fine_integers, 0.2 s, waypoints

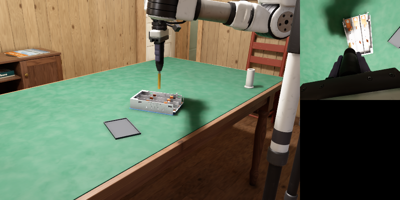R 703 15 973, 0 0 -100, -35 94 0, 36. Base. Camera -87 933 1224, 64 -69 -35, -73 -68 0
70305,1545,97310,-5612,30895,-17,3626,0,0,0

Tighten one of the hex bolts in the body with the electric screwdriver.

70288,1538,97439,-5621,30895,9,19,2,10,1
